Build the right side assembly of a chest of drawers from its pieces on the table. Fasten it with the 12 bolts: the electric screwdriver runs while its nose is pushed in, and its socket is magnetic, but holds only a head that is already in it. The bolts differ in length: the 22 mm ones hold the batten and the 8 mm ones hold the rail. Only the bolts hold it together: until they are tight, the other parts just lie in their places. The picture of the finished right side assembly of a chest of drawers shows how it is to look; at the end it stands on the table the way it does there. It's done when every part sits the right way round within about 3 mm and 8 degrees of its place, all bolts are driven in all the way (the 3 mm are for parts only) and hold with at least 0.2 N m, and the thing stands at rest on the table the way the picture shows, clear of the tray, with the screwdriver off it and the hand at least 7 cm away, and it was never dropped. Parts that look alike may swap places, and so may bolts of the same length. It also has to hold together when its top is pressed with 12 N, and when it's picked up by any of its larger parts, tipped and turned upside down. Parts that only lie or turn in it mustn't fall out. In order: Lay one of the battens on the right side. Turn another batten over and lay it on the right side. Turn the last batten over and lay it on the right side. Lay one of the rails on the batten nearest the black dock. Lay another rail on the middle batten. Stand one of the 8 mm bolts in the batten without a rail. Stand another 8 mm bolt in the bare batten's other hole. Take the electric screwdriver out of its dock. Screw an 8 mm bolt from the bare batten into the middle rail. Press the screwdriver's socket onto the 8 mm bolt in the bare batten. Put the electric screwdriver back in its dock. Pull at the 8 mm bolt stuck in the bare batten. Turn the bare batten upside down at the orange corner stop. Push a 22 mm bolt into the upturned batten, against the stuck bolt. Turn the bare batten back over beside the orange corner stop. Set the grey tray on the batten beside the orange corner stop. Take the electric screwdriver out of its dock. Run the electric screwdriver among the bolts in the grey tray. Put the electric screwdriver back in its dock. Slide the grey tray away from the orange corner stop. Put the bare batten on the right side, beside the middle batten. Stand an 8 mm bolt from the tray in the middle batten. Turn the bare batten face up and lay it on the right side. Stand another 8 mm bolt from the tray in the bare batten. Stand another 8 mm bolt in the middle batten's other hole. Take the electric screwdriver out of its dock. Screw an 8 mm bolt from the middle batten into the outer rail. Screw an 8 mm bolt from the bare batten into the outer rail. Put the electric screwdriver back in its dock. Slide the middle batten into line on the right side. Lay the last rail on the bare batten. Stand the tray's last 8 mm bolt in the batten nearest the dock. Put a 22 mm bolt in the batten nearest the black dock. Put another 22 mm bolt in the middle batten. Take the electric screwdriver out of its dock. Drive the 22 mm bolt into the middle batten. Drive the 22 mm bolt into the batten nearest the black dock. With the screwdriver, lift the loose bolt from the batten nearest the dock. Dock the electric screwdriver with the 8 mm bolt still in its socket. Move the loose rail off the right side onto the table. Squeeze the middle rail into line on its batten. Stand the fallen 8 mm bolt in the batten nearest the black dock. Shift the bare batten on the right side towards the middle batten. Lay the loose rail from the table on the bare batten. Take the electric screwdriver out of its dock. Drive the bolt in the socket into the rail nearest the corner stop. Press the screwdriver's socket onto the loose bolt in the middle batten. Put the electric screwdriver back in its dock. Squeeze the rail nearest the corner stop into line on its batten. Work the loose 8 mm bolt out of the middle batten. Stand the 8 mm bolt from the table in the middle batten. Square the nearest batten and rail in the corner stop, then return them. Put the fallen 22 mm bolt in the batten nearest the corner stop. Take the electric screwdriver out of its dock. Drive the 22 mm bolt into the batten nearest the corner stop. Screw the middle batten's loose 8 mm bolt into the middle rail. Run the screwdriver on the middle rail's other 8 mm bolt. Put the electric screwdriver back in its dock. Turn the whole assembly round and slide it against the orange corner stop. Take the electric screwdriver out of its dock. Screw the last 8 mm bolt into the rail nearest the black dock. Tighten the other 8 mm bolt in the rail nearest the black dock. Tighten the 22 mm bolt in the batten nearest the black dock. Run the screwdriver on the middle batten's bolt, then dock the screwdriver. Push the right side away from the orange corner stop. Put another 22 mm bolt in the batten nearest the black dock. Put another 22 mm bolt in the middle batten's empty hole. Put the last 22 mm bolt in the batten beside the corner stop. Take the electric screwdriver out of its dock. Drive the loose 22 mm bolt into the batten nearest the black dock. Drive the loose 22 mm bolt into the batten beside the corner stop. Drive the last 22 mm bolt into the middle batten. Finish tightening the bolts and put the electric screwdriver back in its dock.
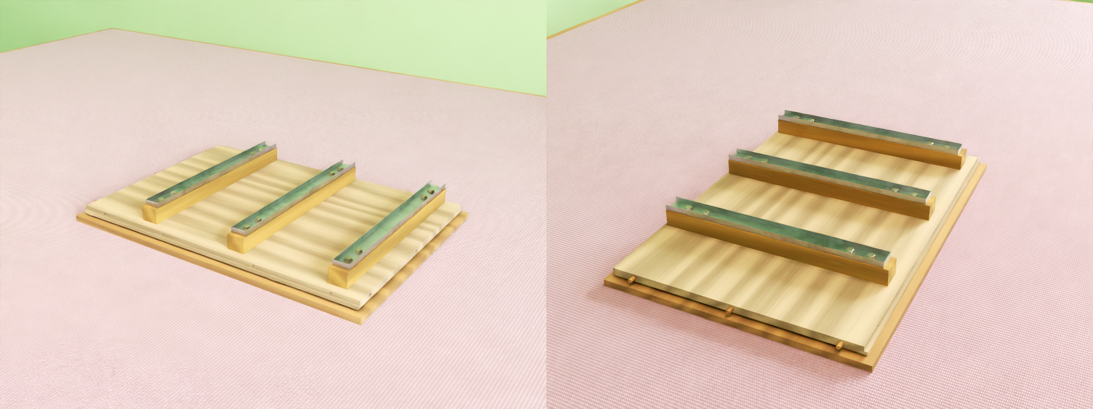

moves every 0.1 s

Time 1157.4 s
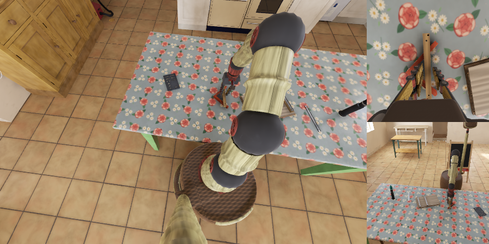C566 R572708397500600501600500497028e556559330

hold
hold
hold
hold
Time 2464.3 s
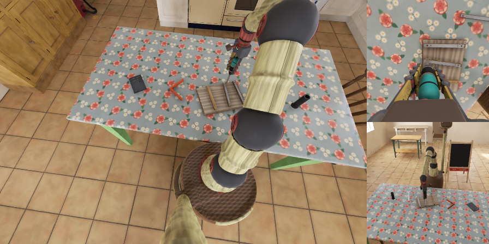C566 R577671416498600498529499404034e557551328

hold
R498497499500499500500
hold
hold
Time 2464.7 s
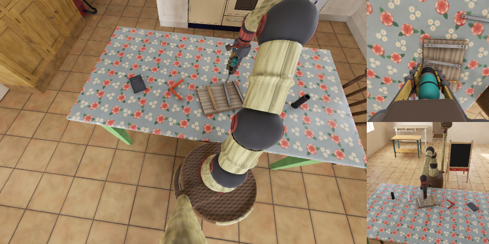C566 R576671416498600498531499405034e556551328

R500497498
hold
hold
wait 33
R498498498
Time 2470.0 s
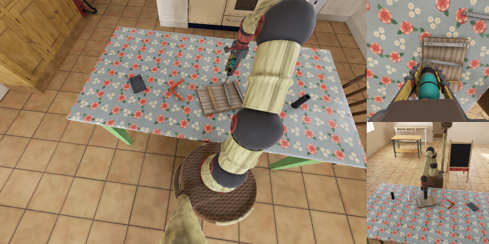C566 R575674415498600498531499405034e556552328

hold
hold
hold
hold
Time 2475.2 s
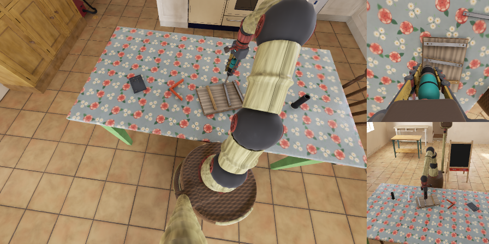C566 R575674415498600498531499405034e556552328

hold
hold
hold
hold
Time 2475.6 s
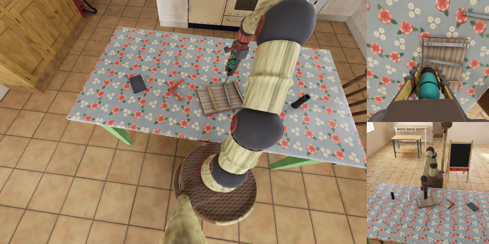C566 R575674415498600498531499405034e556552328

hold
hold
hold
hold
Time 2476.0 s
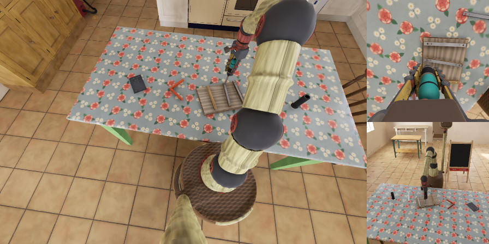C566 R575674415498600498531499405034e556552328

hold
hold
hold
hold
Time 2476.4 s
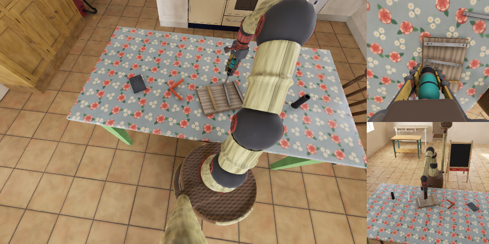C566 R575674415498600498531499405034e556552328

hold
hold
hold
R500497499
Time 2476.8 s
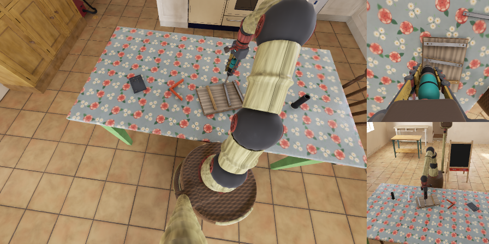C566 R575674415498600498531499405034e556552328

R500496499
R500495499
hold
R499496499
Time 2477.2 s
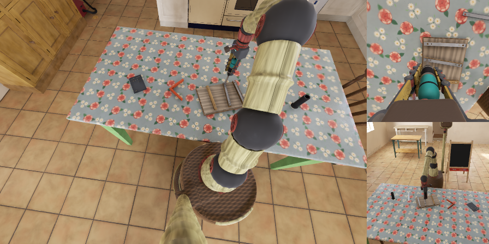C566 R575673415498600498531499405034e556552328

hold
R499496499
hold
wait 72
R500496499
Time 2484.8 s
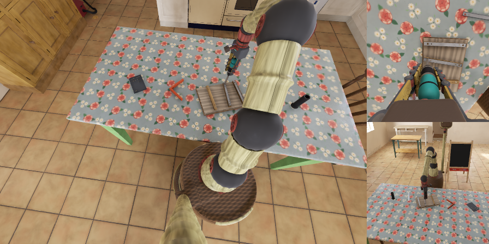C566 R575673416498600498531499405034e556552328

R500495499
R500494499
R499493499
R499493499
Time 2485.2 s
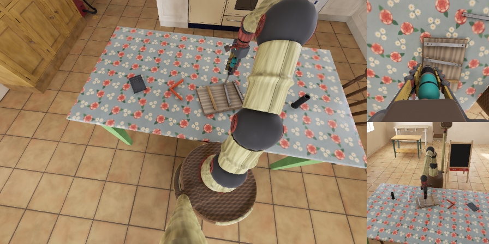C566 R575672416498600498531499405034e556551328

R499494499
hold
R500496498
hold
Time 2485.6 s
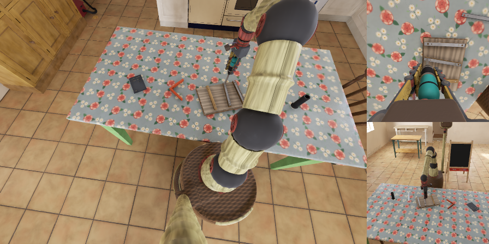C566 R575671416498600498531499405034e556551327

hold
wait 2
R498497499
R497496498500499499500
R493494497
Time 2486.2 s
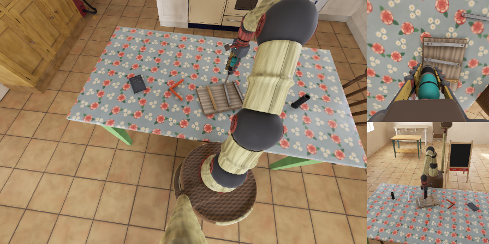C567 R574671415499600498531499405034e555551327

R485493495500498500500
R476493493500497500500
R467493491500496500500
R460493490500495500500
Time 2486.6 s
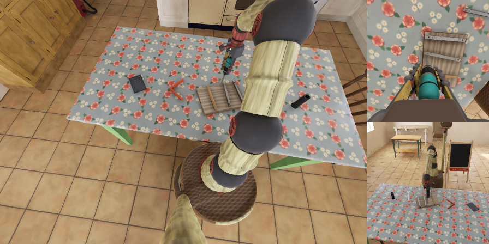C566 R567669414499600498534498406034e551548324

R457496489500495501500
R459498491500495501500
R467501492500496501500
R477502494500497500500
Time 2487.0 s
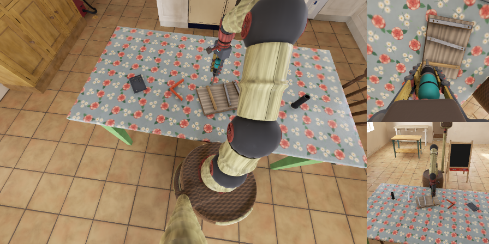C566 R549669410499600498542499409034e545546321

R488503496
R496503498
R499501499500500501500
R500500498
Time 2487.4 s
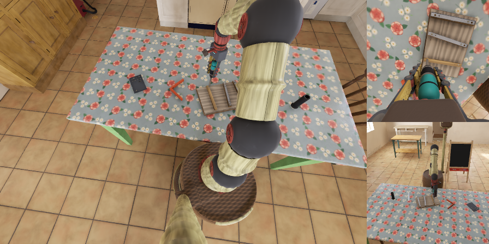C566 R546671409499600498543498410034e543546322

hold
hold
hold
hold
R500497499
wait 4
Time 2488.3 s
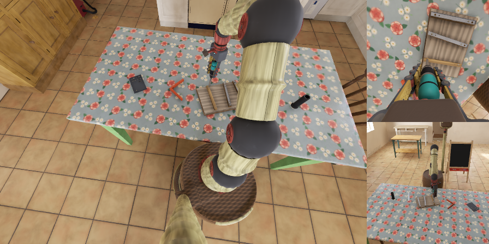C566 R546672409499600498543499410034e543546322

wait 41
R500496499
R500495499500499500500
R500493499500497500500
R500494500500496500500
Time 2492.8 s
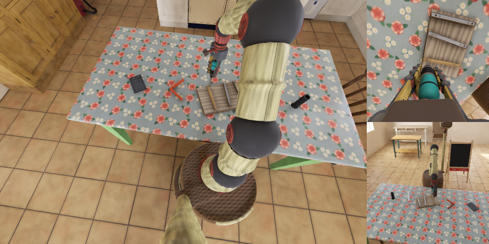C566 R546671409499600498545498411034e543546321

R501495500500495500500
R501497500500495500500
R501499500500496500500
R500501500500497500500
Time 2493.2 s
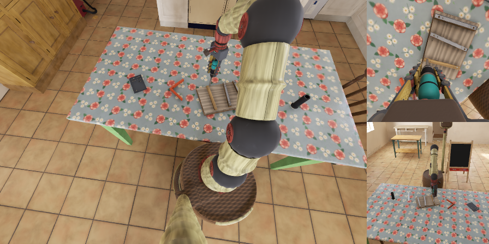C566 R546671410499600497551498414034e544546322

R500501499
R500500499
hold
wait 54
R499497498
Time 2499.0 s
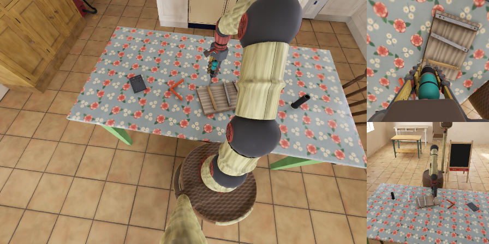C566 R546672410499600497552498414034e544547323

R498498498
R497499497
R496500497
R496500497
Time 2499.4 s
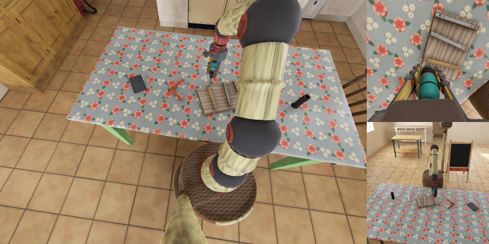C566 R545672409499600497552498414034e543547322

R497499498
R498500498
R499500499
R500501499
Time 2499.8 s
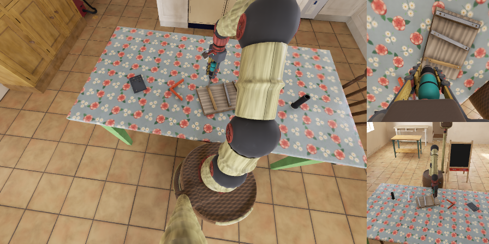C566 R545673409499600497552498414034e543547323

R500500499
R500500499
hold
hold
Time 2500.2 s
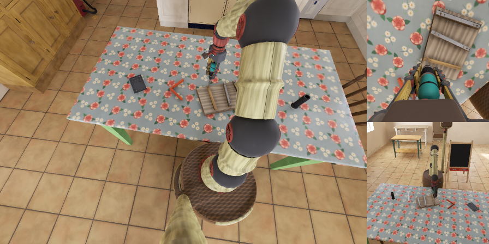C566 R545674409499600497552498414034e543547323

hold
hold
hold
hold
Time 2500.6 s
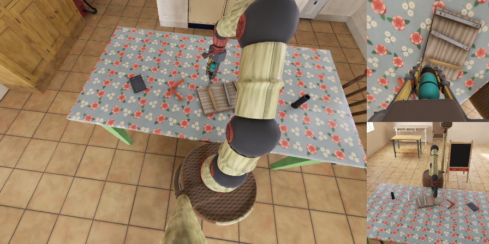C566 R545674409499600497552498414034e543548323

hold
hold
hold
hold
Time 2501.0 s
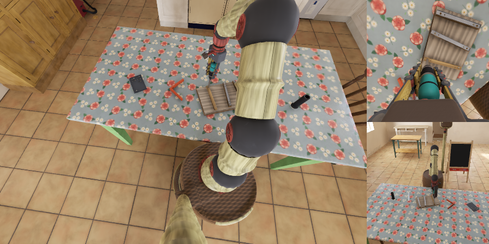C566 R545674409499600497552498414034e543547323

hold
hold
hold
hold
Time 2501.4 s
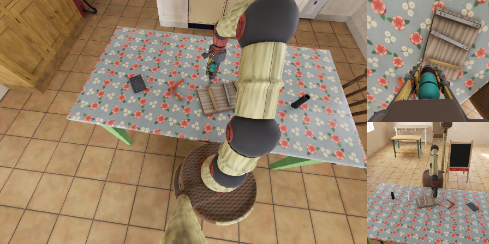C566 R545674409499600497552498414034e543547323

hold
hold
hold
hold
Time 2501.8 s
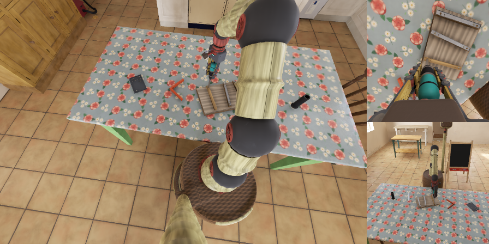C566 R545674409499600497552498414034e543547323

hold
hold
hold
hold
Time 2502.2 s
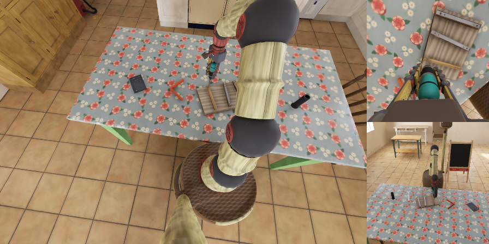C566 R545674409499600497552498414034e543547323

hold
hold
hold
hold
